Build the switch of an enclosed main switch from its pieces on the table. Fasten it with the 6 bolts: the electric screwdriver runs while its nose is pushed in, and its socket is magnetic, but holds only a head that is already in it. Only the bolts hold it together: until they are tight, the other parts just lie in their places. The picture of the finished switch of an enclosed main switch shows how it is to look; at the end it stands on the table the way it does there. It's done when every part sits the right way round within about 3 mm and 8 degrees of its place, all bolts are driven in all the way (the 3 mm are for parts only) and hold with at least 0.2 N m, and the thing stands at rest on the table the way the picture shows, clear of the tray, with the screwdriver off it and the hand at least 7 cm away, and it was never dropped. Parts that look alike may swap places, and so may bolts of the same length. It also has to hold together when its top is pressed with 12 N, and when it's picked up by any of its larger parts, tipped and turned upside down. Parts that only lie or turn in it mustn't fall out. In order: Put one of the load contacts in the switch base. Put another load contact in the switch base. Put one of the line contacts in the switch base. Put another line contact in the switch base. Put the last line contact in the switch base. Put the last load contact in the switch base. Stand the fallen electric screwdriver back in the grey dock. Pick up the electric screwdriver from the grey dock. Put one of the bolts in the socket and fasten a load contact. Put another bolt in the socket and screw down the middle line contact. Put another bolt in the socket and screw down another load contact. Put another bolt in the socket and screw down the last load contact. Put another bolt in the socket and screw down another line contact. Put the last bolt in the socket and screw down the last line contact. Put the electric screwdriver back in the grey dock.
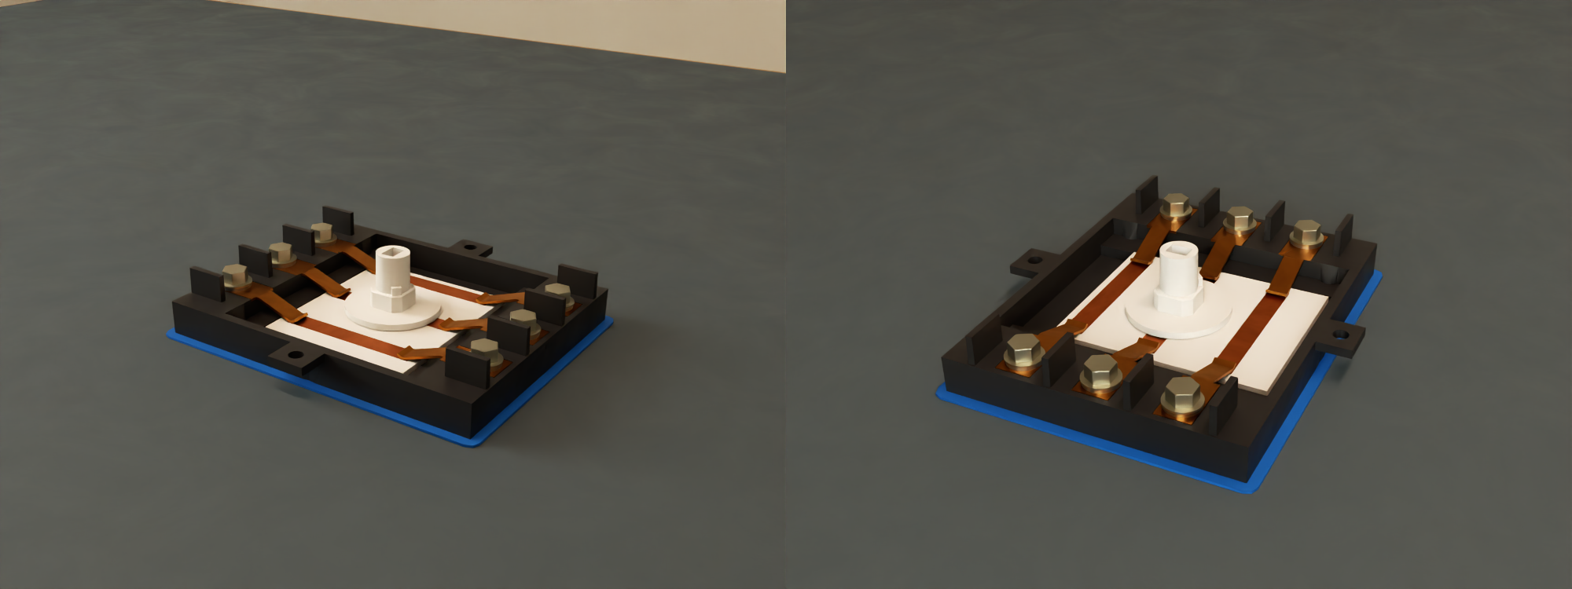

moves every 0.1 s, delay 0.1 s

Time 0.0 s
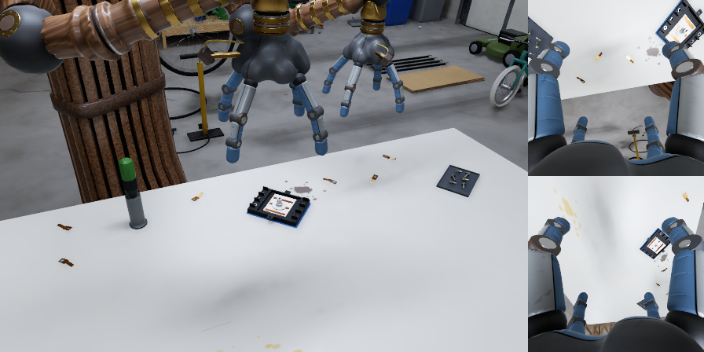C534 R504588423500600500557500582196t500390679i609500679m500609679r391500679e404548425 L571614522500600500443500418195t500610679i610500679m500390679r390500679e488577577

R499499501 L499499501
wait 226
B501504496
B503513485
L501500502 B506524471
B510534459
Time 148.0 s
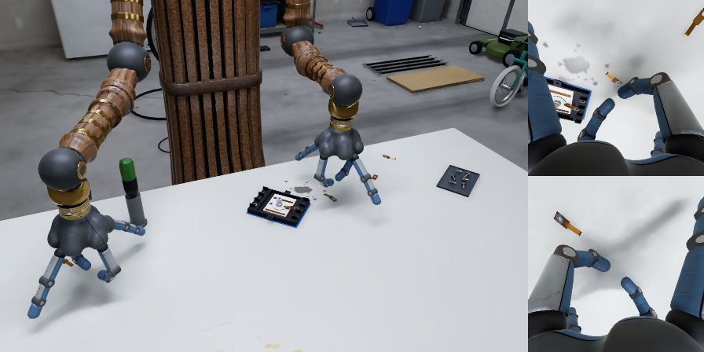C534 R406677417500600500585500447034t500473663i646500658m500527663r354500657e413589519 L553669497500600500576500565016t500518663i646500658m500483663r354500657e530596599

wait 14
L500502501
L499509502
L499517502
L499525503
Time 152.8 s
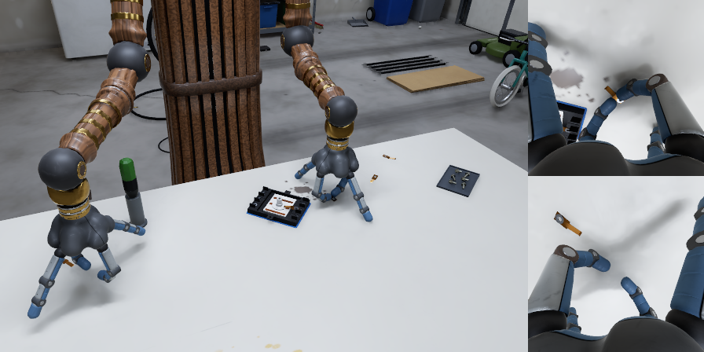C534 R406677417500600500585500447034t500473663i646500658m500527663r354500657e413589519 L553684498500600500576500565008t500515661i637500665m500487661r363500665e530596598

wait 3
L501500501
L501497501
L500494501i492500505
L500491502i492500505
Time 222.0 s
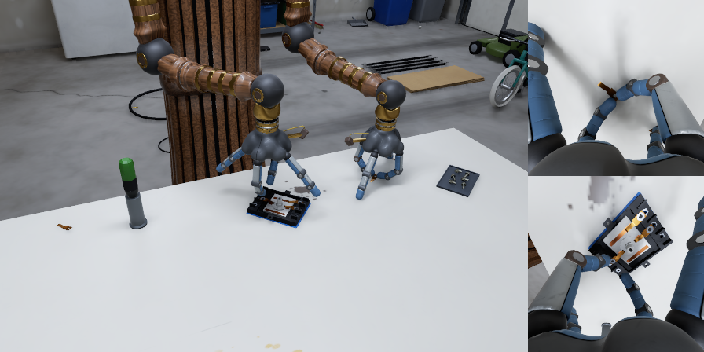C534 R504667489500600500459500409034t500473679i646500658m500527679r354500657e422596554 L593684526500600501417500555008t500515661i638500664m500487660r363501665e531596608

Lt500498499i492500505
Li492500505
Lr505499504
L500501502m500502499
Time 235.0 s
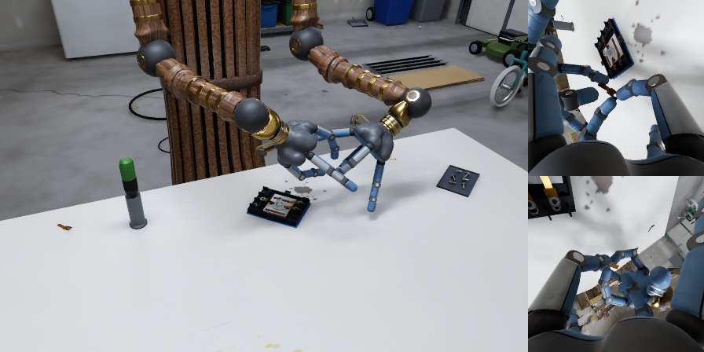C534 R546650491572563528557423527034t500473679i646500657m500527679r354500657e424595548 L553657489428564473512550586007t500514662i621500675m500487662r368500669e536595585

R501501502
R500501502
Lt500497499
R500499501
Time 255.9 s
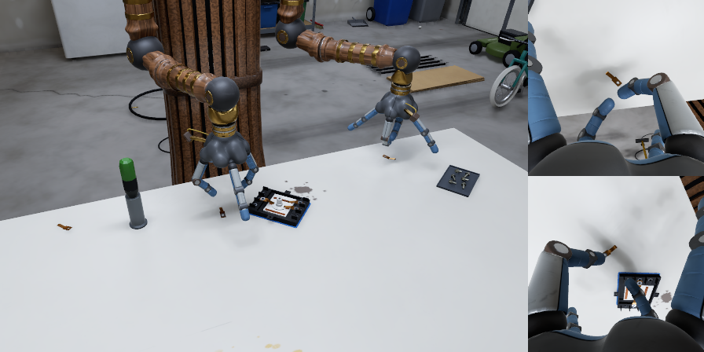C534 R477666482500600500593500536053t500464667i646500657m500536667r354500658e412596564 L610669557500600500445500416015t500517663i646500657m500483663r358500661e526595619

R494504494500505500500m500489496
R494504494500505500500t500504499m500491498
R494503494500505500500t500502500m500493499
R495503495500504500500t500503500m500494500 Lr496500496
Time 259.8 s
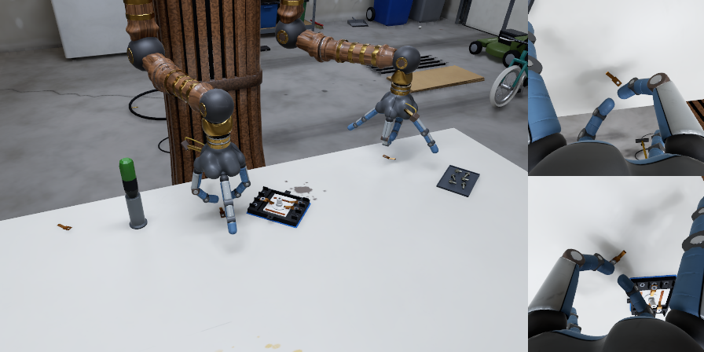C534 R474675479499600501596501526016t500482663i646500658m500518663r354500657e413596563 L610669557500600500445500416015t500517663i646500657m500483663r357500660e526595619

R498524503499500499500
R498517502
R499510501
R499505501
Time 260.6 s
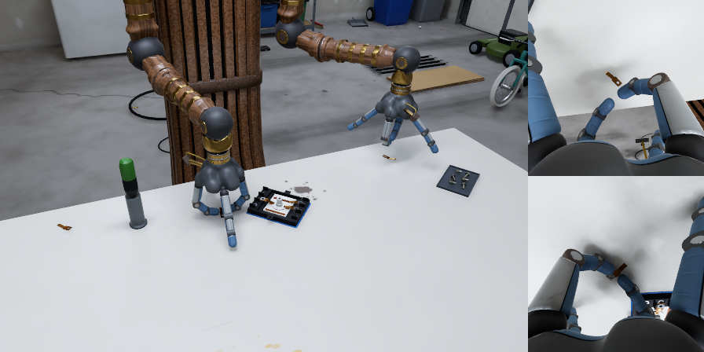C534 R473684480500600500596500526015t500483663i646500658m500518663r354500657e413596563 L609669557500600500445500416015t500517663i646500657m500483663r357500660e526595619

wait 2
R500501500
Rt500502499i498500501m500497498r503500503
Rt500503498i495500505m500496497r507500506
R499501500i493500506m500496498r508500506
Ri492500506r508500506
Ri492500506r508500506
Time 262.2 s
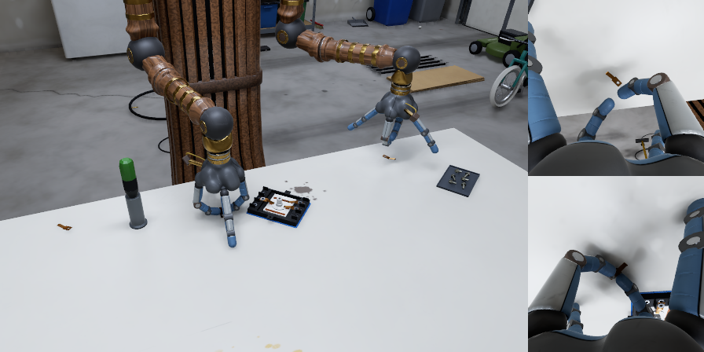C534 R473684479500600500596500526008t500486661i638500665m500514661r363500665e413596563 L610669557500600500445500416015t500517662i646500657m500483663r357500660e526595619

Ri495500504r506500504
R499502501i496500503r505500503
Rm500498500
Rr507500505
Rr508500505
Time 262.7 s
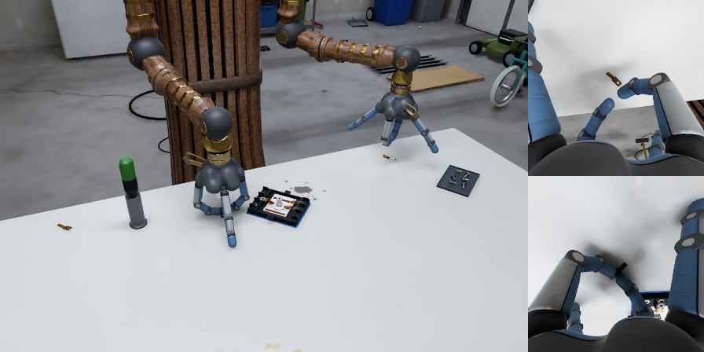C534 R473684479500600500596500526008t500486662i637499665m500513661r363500665e413596563 L610669557500600500445500416015t500517662i646500657m500483663r357500660e526595619

Rt500502499m500498499
hold
Rr508500505
hold
R499500501
R499497501r508500505
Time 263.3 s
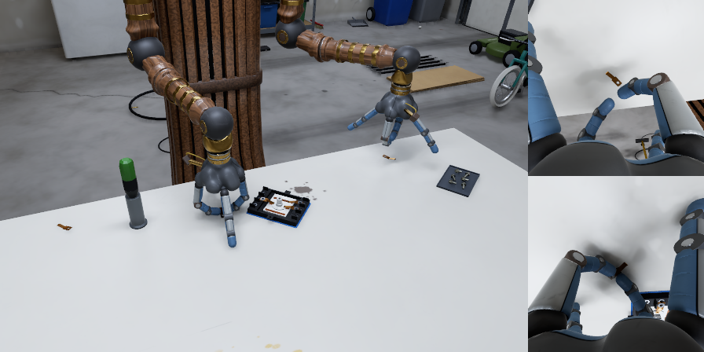C534 R473684479500600500596500526008t500486662i637499665m500513661r364500665e413596563 L610669557500600500445500416015t500517663i646500657m500483663r357500660e526595619

R499494501m500497498
R499491501r506500504
R499491501r505500503
R499494501r504500503
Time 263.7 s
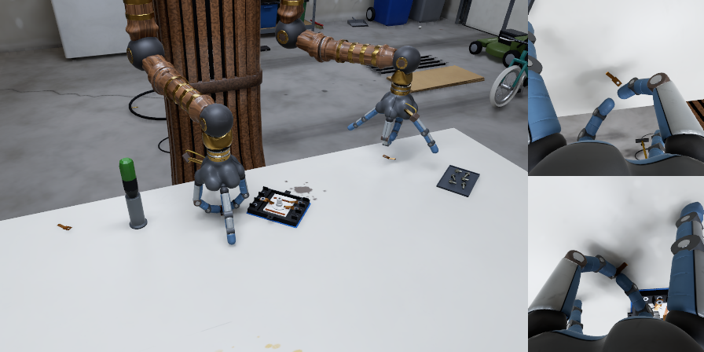C534 R473681479500600500596500526008t500486662i632499669m500513662r372500670e413596563 L610669557500600500445500416015t500517662i646500657m500483663r357500660e526595619

R500497500
hold
hold
hold
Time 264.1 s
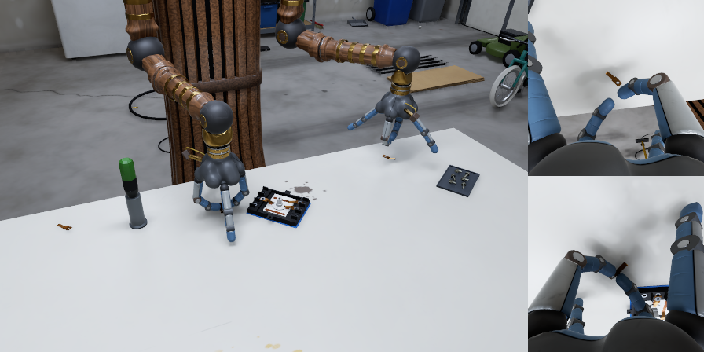C534 R473680479500600500596500526008t500486662i632499669m500513662r375500673e413596563 L610669557500600500445500416015t500517663i646500657m500483663r357500660e526595619

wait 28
R499498501
R499495501500501500500i503501498r499500499
R500492500500504500500m500498499r498500498
R503488500500510500500i504500497r497500498
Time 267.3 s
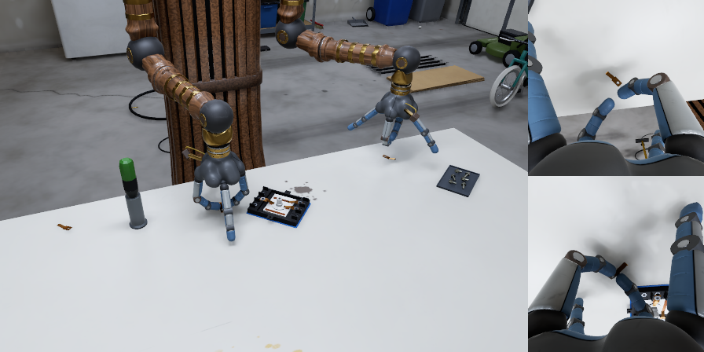C534 R474678480500600500597500525008t500486662i633500669m500513662r375500673e413596563 L610669557500600500445500416015t500517662i646500657m500483663r357500660e526595619

R506485501500516500500t500501500r496500498
R510484502500525500500i503500498r496500498
R513485502500533500500
R515487502500537500500t500502499r498500499
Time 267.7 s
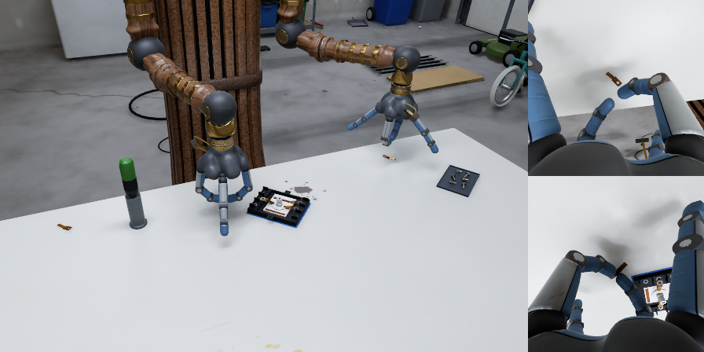C534 R477672480500600500600500493007t500486662i635500667m500513662r371500670e414596562 L609669557500600500445500416015t500517663i646500657m500483663r357500660e526595619

R516490503501539500500i502500498r498500499
R517493503501540500500
R517495503500540500500i501500499r499500499
R516497502500540500500i497500502
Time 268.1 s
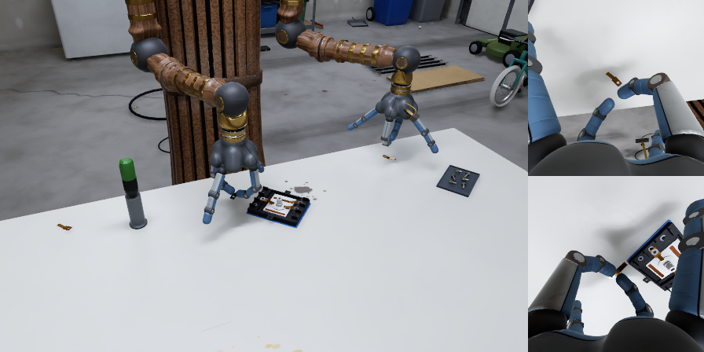C534 R485668481499600500577501437007t500487662i637500665m500513662r368500669e417596559 L610669557500600500445500416015t500517663i646500657m500483663r357500660e526595619

R516498501500539499500i496500503
R516501501500539499500
R516503502500540499500i497500502
R516504502500540499500
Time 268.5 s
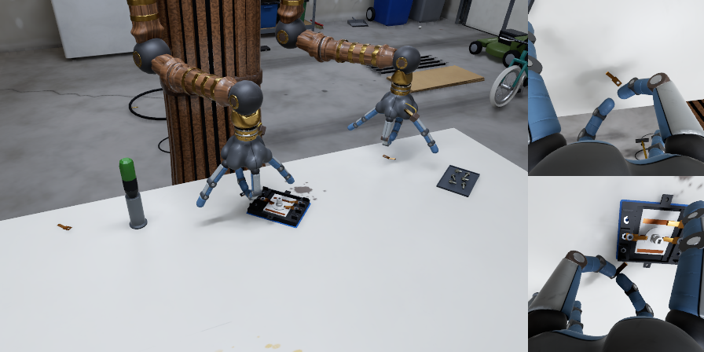C534 R493668481499600500526500403007t500487662i634500667m500513662r368500668e420596555 L610669557500600500445500416015t500517662i646500657m500483663r357500660e526595619

R515506504500538500500
R514506503500533500500
R511506502500526499500
R507504502500517499500
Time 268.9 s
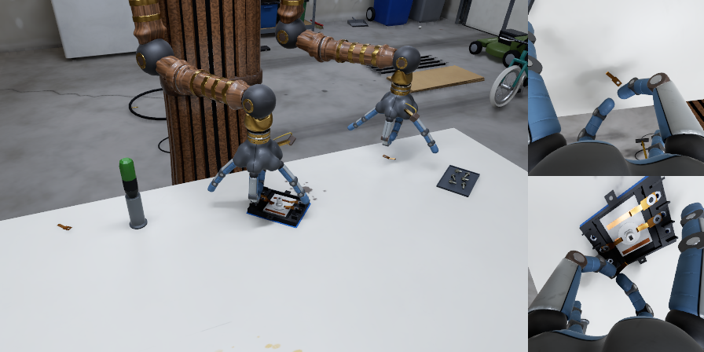C534 R500671482499600500471500404007t500487662i632500668m500513662r368500668e423596552 L610669557500600500445500416015t500517663i646500657m500483663r357500660e526595619

R504502502500510499500
hold
hold
hold
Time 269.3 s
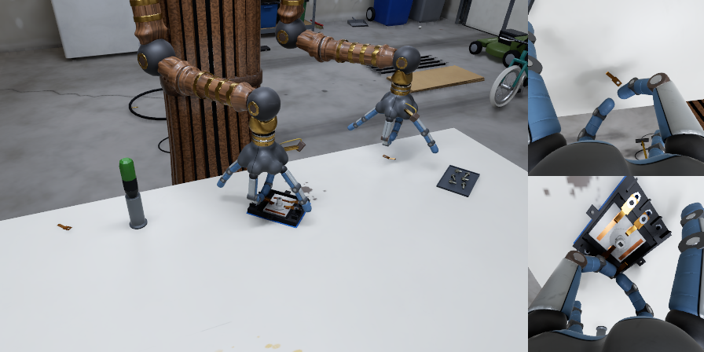C534 R502672483500600501459501409007t500487662i632500668m500513662r368500668e423596551 L610669557500600500445500416015t500517663i646500657m500483663r357500660e526595619

R499500500
hold
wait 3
R499499501499501500500
hold
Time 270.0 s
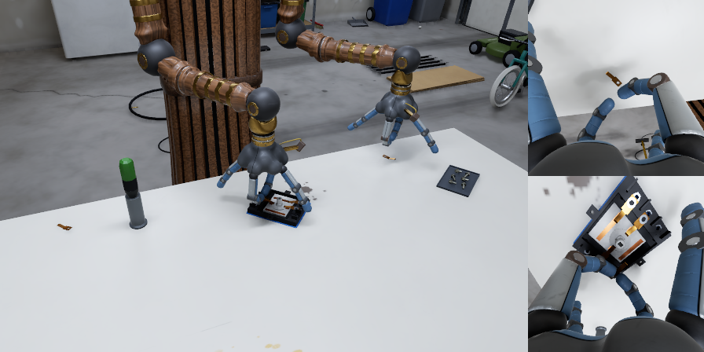C534 R502672483500600500458500409007t500487662i632500668m500513662r368500668e423596551 L610669557500600500445500416015t500517662i646500657m500483663r357500660e526595619

R499499500500500500500
hold
hold
R499500501
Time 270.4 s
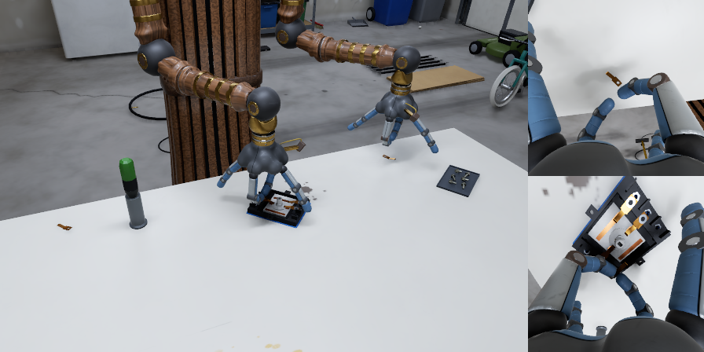C534 R502672483500600500458500409007t500487662i632500668m500513662r368500668e423596551 L610669557500600500445500416015t500517663i646500657m500483663r357500660e526595619

hold
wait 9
Rm500499499
hold
hold
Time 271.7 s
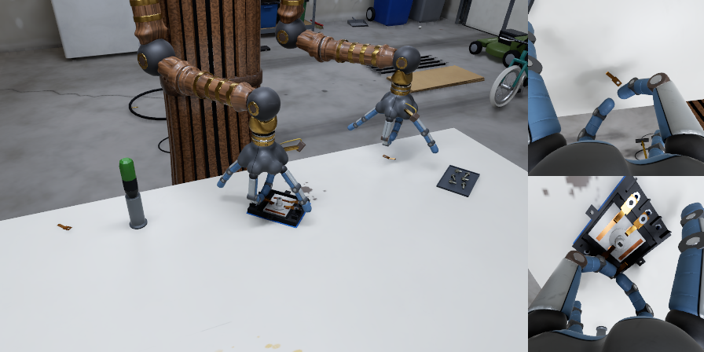C534 R502672483500600500458500409007t500487662i632500668m500514662r368500668e423596551 L610669557500600500445500416015t500517662i646500657m500483663r357500660e526595619

hold
hold
Rm500498499
hold
hold
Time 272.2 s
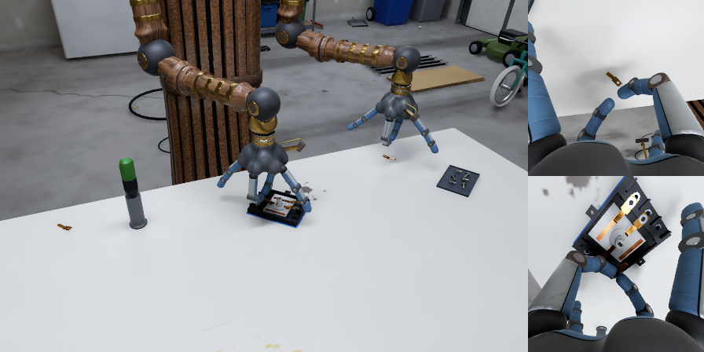C534 R502672483500600500458500409007t500487662i632500668m500514662r368500668e423596551 L610669557500600500445500416015t500517663i646500657m500483663r357500660e526595619

hold
hold
R499501500
R499504500
R498507500500499500500
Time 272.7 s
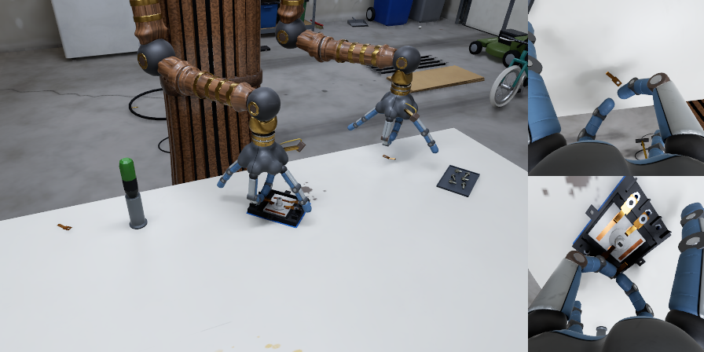C534 R502673482500600500458500409007t500487662i632500668m500514662r368500668e424596551 L610669557500600500445500416015t500517662i646500657m500483663r357500660e526595619

R497509501
R498510501
R498509501500499500500
R499507501
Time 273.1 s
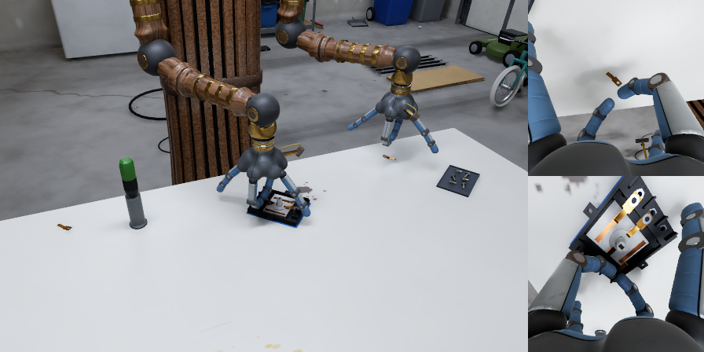C534 R501677483499600500459500409007t500487662i632500668m500514662r368500668e424596551 L610669557500600500445500416015t500517663i646500657m500483663r357500660e526595619

R499505501
R499503501
R499503501
R499502500
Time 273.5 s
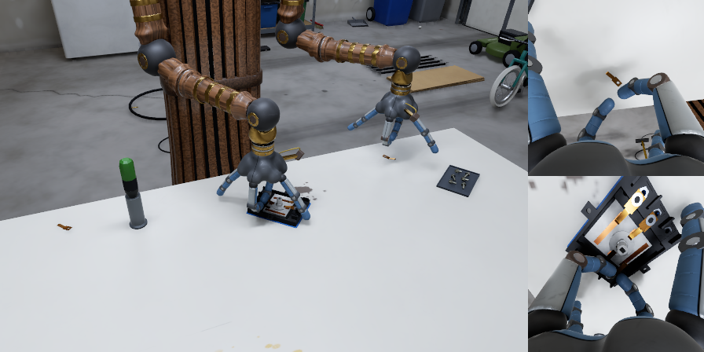C534 R501680483499600500460500408007t500487662i632500668m500514662r368500668e424596551 L610669557500600500445500416015t500517662i646500657m500483663r357500660e526595619

R499501500
hold
hold
hold
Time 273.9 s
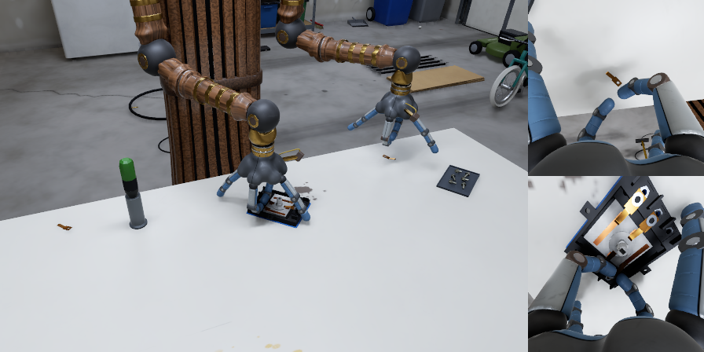C534 R501680483499600500460500408007t500487662i632500668m500514662r368500668e424596551 L610669557500600500445500416015t500517663i646500657m500483663r357500660e526595619

hold
Rt500501500m500499500
Rt500499500m500501500
hold
Rt500499500m500500499
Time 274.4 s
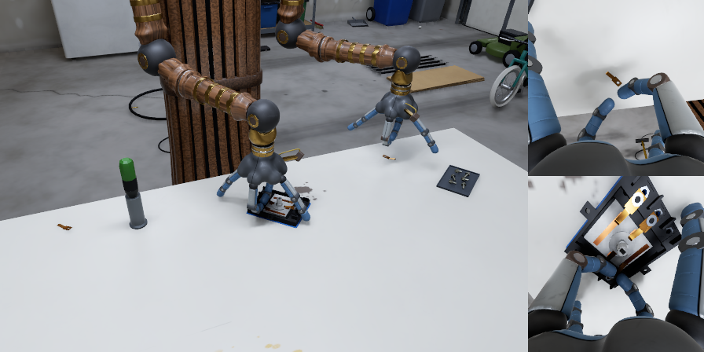C534 R501680483499600500460500408008t500487662i632500668m500514662r368500668e424596551 L610669557500600500445500416015t500517663i646500657m500483663r357500660e526595619

Rm500501500
Rt500497500m500502500
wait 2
R499498500m500501500
R499497500
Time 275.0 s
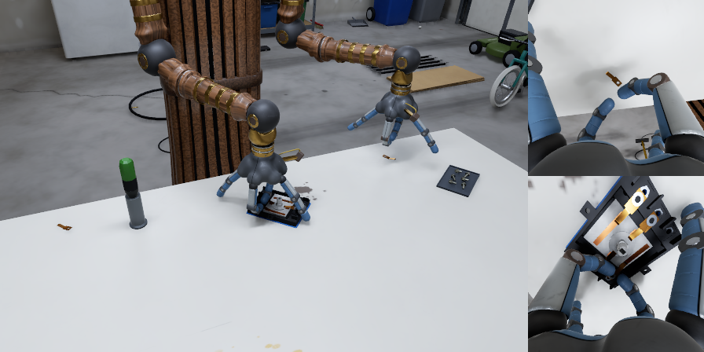C534 R501680483499600500460500408013t500484662i632500668m500516662r368500668e424596551 L610669557500600500445500416015t500517663i646500657m500483663r357500660e526595619

R499494501t500499501i504500497r495500497
R498490501t500497501i509500493m500503501r491500494
R499484501t500494501i511500492m500506501r490500492
R500477500t500498501i509500493m500502501r492500493
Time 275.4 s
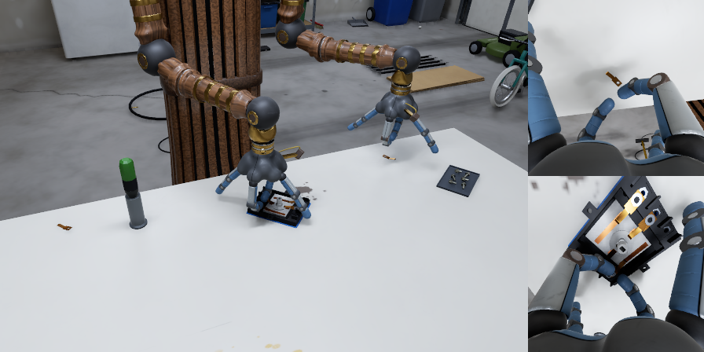C534 R501677483500600500460500408016t500482663i637500664m500518662r361500664e423596551 L610669557500600500445500416015t500517663i646500657m500483663r357500660e526595619

R499476500t500494500i506500495m500506500
R499478500t500494500m500506500r496500497
R499486500500500500500r498500498
Ri501500499r499500499
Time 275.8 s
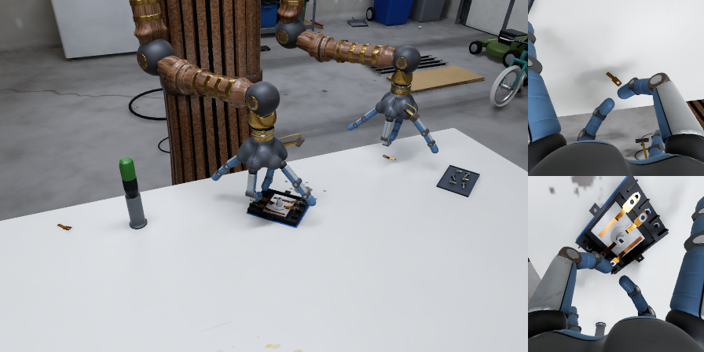C534 R501667483500600500460500408029t500475663i645500658m500524663r354500658e423596552 L610669557500600500445500416015t500517662i646500657m500483663r357500660e526595619

hold
Rr496500496
Rr495500496
hold
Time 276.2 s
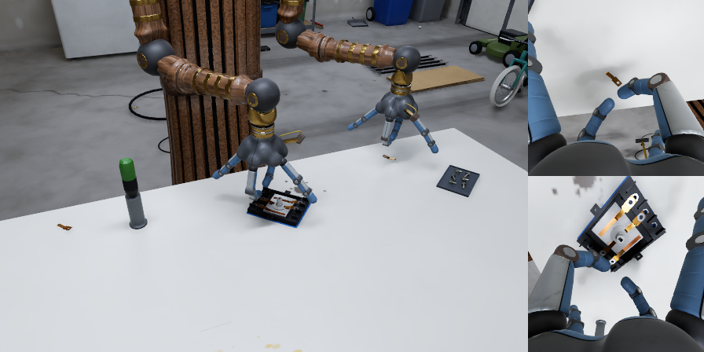C534 R501667482500600500460500408033t500473663i646500658m500526663r357500660e423596552 L610669557500600500445500416015t500517662i646500657m500483663r357500660e526595619

hold
Rr499500499
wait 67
Rm500501500
Rt500490507m500511507
Rt500467517m500536518
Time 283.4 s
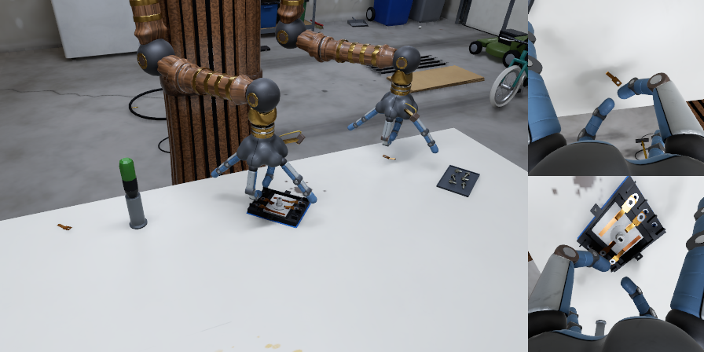C534 R501667483500600500460500408037t500472664i646500658m500528664r354500658e423596552 L610669557500600500445500416015t500517662i646500657m500483663r357500660e526595619

Rt500441519m500560519
Rt500435510m500565510
Rt500452500m500553499
Rt500472495
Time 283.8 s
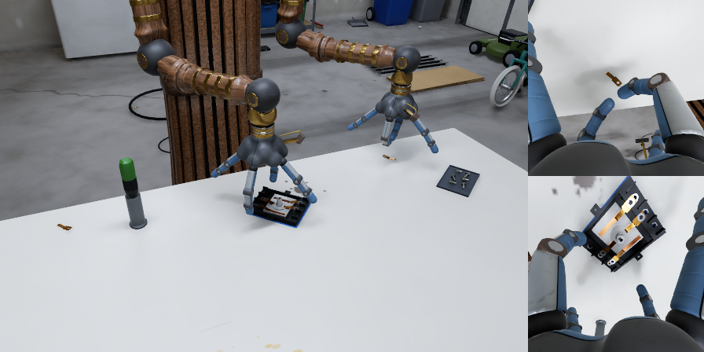C534 R501667483500600500460500408174t500403682i646500658m500596682r354500658e423596552 L610669557500600500445500416015t500517663i646500657m500483663r357500660e526595619

Rt500488497
hold
hold
hold
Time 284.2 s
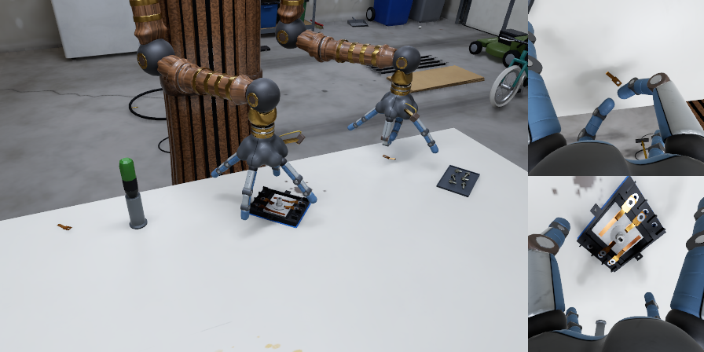C534 R501667483500600500460500408196t500390679i646500658m500609679r354500658e423596552 L610669557500600500445500416015t500517663i646500657m500483663r357500660e526595619

hold
Rt500504500m500499500
Rt500509500m500493500
Rt500512500m500488500
Rt500510500m500489500
Rt500507500m500490500
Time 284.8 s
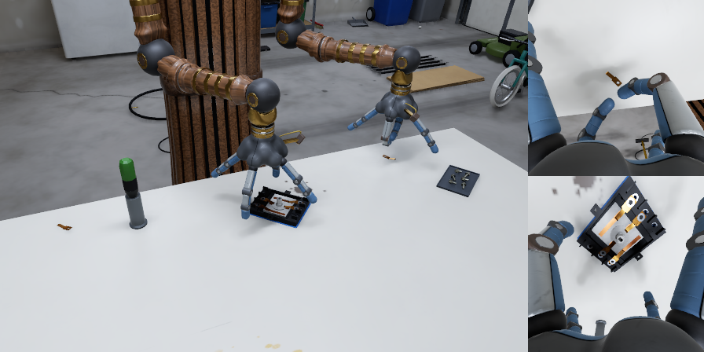C534 R501667483500600500460500408180t500401679i646500658m500600680r354500658e423596552 L610669557500600500445500416015t500517663i646500657m500483663r357500660e526595619

Rt500505500m500490500
Rt500505500m500490500
Rt500506500m500490500
Rt500507500m500490500
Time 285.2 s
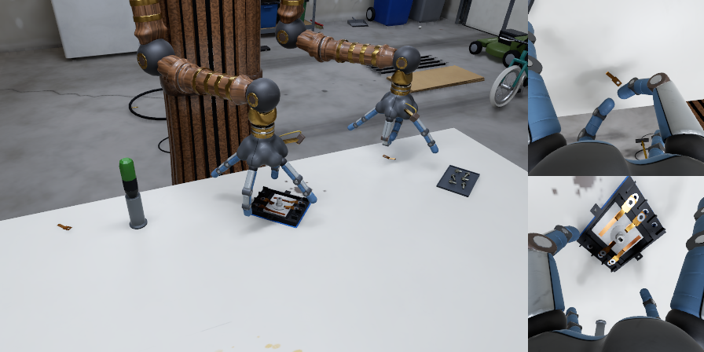C534 R501667483500600500460500408160t500408679i646500658m500588679r354500658e423596552 L610669557500600500445500416015t500517662i646500657m500483663r357500660e526595619

Rt500507500m500490500
Rt500507500m500489500
Rt500507500m500496500
Rt500508500m500496500
